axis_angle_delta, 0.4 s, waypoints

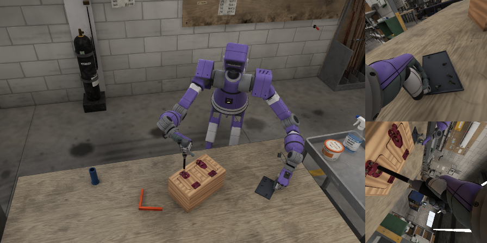R 736 -151 327, 91 27 -32, -31 95 -7, 0, tips 65 96 78, 21 30 73, 6 27 62, -11 24 58. L 520 372 0, -1 -27 -96, -100 9 -2, 0, tips 18 -39 105, 19 -54 106, 7 -44 64, -10 -42 57. Base. Camera 1686 42 1386, -75 -17 -64, -25 97 3

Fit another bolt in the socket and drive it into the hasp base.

right position: 0.0 0.0 0.0; rotation: -0.25 0.97 0.01 0.3; thumb: -0.1 -0.1 0.2; index: 0.0 -0.1 -0.5; middle: 0.0 0.2 -0.2; ring: 0.0 0.2 -0.4
left position: 0.0 0.0 -0.1; rotation: -0.07 1.00 -0.02 0.1; thumb: 0.0 -0.3 -0.1; index: 0.0 0.1 0.0; middle: 0.0 0.0 0.0; ring: 0.0 0.0 0.0
base: 0.0 0.0 0.0
